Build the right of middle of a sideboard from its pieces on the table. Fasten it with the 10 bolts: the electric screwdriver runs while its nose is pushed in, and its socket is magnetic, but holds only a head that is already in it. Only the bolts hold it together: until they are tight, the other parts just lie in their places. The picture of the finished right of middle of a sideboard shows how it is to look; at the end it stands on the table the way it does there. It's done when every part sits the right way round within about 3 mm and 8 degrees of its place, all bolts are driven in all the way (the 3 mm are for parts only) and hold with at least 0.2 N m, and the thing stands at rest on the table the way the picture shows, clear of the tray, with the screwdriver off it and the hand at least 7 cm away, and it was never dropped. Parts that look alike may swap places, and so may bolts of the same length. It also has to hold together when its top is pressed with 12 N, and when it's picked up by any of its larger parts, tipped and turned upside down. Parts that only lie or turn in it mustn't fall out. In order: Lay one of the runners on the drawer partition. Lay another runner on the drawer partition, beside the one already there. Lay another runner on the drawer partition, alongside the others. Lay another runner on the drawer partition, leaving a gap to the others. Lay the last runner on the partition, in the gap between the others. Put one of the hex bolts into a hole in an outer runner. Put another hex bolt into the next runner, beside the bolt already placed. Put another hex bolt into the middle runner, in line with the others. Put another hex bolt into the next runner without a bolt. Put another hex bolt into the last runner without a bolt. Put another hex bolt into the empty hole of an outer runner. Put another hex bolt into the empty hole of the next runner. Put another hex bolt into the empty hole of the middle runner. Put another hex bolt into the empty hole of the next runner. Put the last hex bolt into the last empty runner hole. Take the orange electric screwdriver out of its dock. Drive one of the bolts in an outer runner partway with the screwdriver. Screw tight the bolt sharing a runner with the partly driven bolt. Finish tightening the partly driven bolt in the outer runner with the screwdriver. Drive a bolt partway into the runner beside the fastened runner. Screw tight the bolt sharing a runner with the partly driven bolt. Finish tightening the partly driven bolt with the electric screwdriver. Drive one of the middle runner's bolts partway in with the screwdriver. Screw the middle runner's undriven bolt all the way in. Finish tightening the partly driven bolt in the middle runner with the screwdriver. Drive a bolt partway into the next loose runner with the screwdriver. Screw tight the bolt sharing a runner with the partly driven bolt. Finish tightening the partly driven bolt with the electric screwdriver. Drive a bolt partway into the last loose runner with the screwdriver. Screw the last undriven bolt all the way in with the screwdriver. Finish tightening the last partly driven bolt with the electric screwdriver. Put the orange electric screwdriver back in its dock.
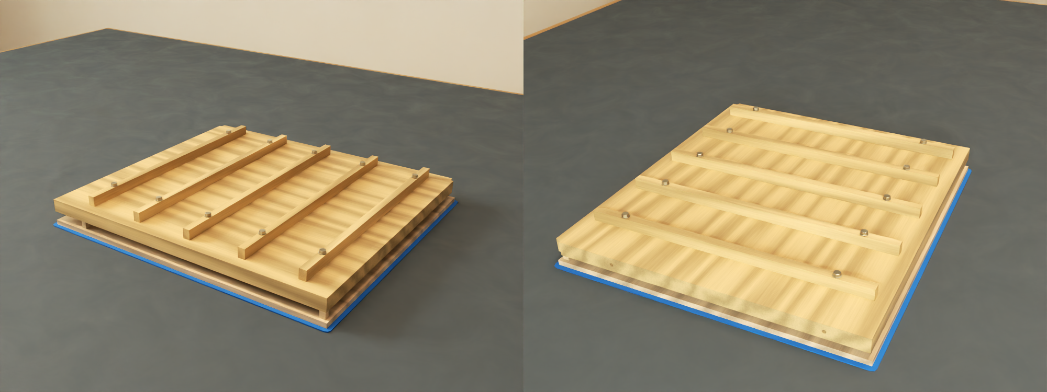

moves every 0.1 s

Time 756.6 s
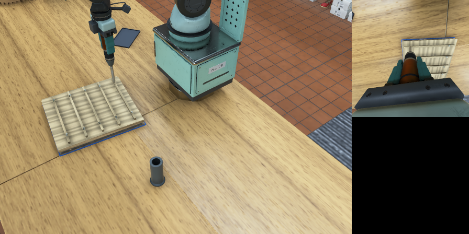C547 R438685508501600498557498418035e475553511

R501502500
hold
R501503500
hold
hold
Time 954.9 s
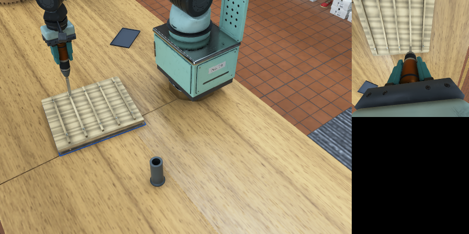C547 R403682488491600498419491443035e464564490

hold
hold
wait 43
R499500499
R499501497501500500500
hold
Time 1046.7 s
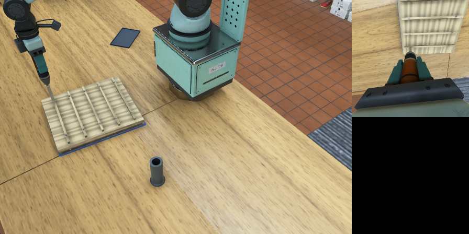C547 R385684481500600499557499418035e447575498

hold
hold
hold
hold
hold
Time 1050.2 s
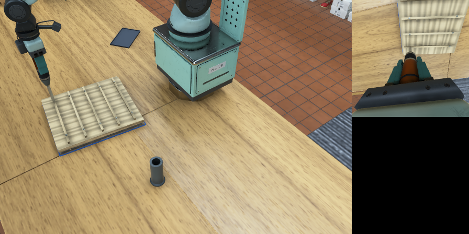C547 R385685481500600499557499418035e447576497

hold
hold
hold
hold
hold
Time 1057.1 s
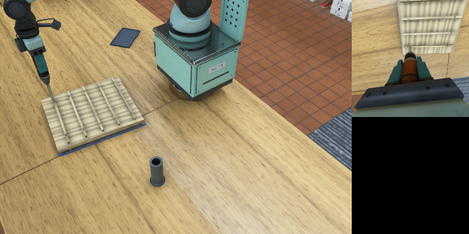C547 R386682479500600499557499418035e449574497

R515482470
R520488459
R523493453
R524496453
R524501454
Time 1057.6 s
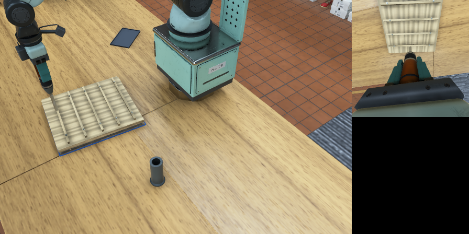C547 R396676458500600500557500418035e456571488

R523504456
R519506462
R515506469
R511508479
R506510488
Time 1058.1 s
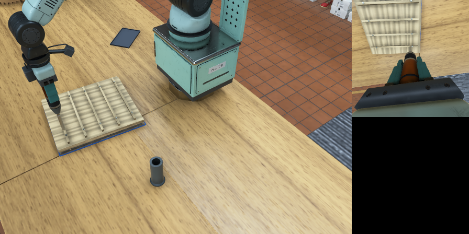C547 R406680440500600500557500418035e460574478

R503509495
R501505498
hold
hold
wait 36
R501499500
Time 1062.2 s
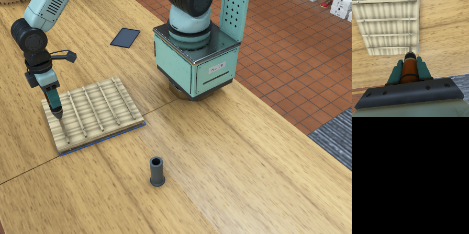C547 R406683438500600499557499418035e459575477

R502499500500500501500
hold
hold
hold
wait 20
R500500500
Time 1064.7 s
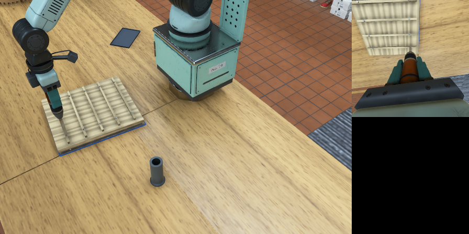C547 R407683438499600499557500418035e460575476

R500501500
R500502500
R500502500
R500502500
R500504500
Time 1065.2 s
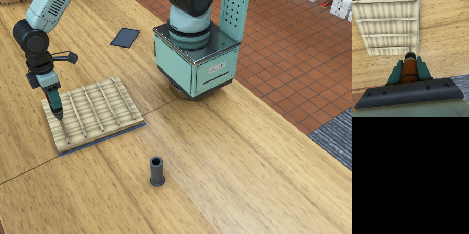C547 R407684438499600499557500418035e459575476

R499504500
R499503500
R500504500
hold
hold
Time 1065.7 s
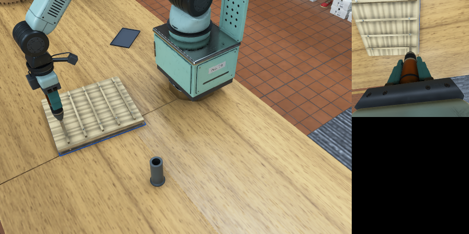C547 R407685438500600500558500418035e459576476

R500503500
hold
hold
hold
hold
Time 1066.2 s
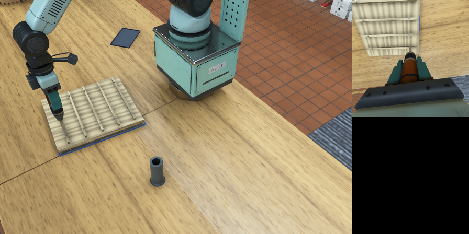C547 R407685438500600500557500418035e459576476

hold
hold
R500503500
hold
R501503501
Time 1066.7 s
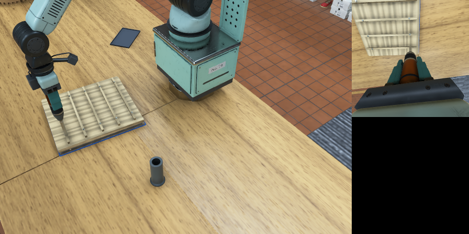C547 R407685438500600500557500418035e459576476

hold
R500503500
R500503500
hold
hold
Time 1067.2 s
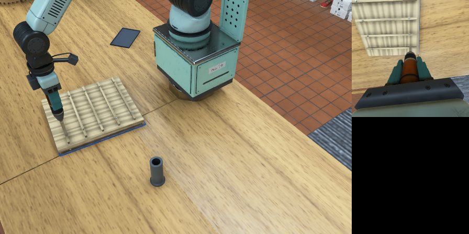C547 R407685438499600499557500418035e459576476

R500503500
hold
hold
hold
hold
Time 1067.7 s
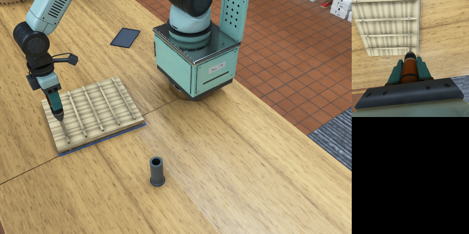C547 R407685438499600500558500419035e459576476

hold
hold
hold
R501504501
hold
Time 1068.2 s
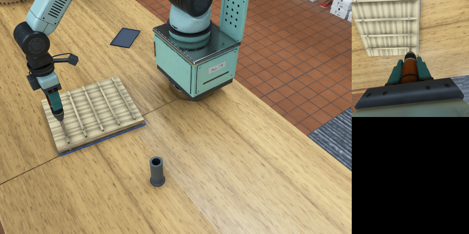C547 R407686438499600499558500418035e459576476

R500503500
hold
hold
hold
hold
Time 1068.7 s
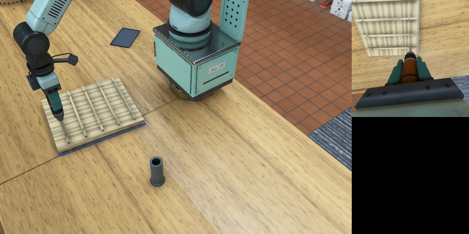C547 R407686438499600500557500418035e459576476

hold
hold
hold
hold
hold
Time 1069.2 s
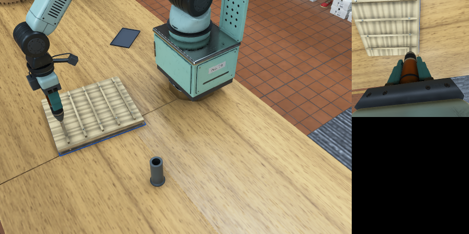C547 R407686438499600500557500418035e459576476

hold
hold
hold
hold
hold
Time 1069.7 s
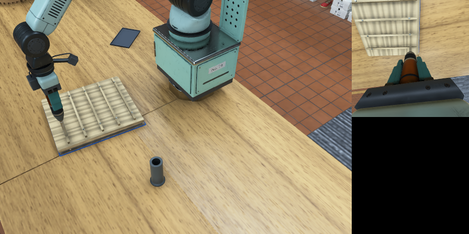C547 R407686438499600500557500418035e459576476

hold
hold
hold
hold
hold
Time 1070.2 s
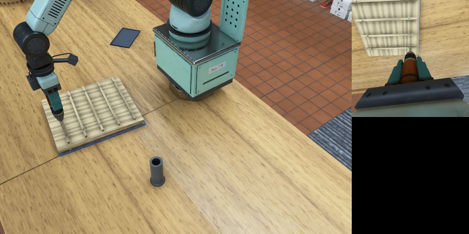C547 R407686438499600500557500418035e459576476

hold
hold
hold
hold
hold
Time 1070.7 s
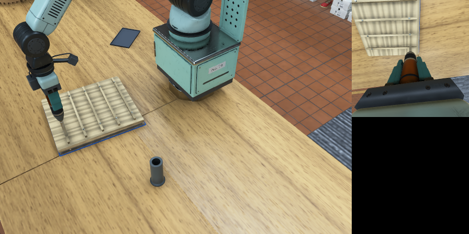C547 R407686438499600500557500418035e459576476

hold
hold
hold
hold
hold
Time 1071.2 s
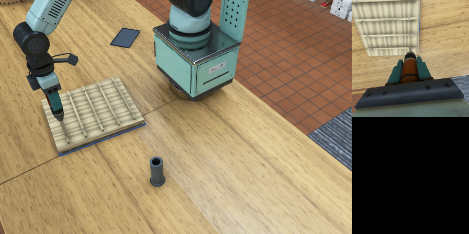C547 R407686438499600500557500418035e459576476

hold
hold
hold
hold
hold
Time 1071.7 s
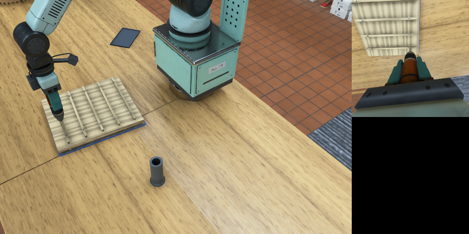C547 R407686438499600500557500418035e459576476

hold
hold
hold
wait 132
R500501500
R500496500
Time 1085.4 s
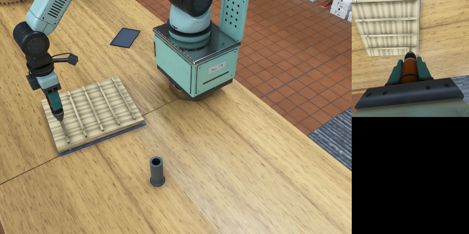C547 R407685438500600500557500418035e459576476

R502490499
R507481497
R514473493
R523472488
R532473483
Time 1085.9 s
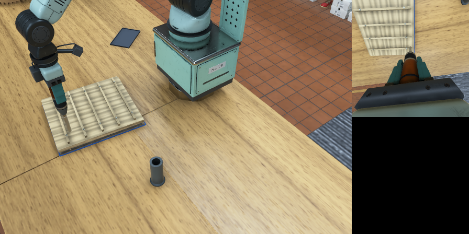C547 R414674434499600499557500418035e465570477

R538474481
R540474480
R540477479
R542480478
R544482479
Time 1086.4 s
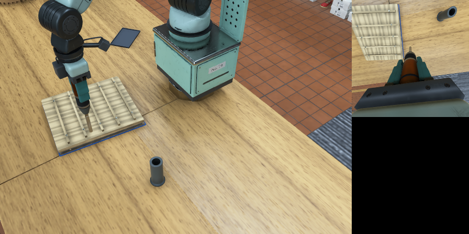C547 R437662423499600499557500418035e480562477

R545484480
R544488479500500499500
R545492478
R544494478
R544496479
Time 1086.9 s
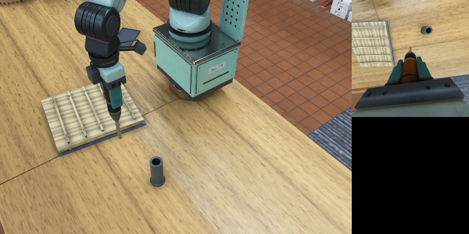C547 R461657411500600500557500418035e491559476

R544500479
R546504478
R544507479
R537509482
R527514487
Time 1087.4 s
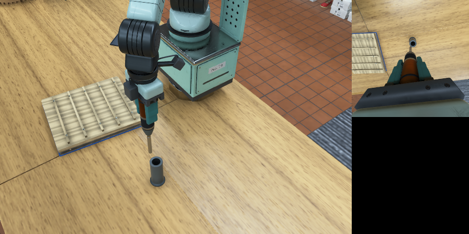C547 R483661401500600500557500418035e499561469

R516519492
R506523496
R502525499
R500526500
R499525500
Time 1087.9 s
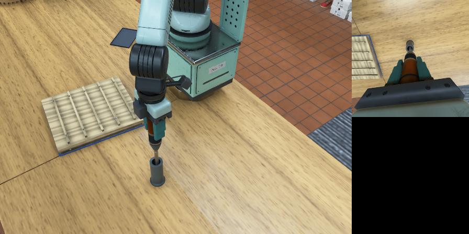C547 R486675399500600500557500418035e499566463

R499526501
R499526501
R499526501
R499524500
R499518500
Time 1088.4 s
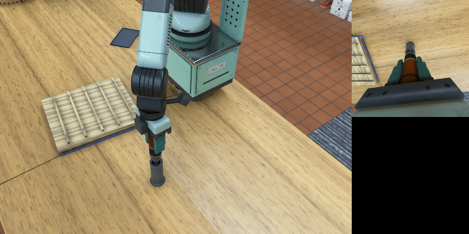C547 R485689399500600500557500418035e497572456

R500513501
R500508500
R500505500
hold
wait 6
R500500500500500500523
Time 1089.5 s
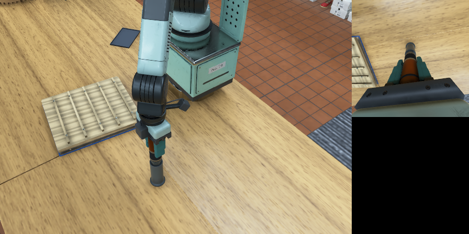C547 R485693399500600500557500418035e496574453

hold
hold
hold
hold
hold
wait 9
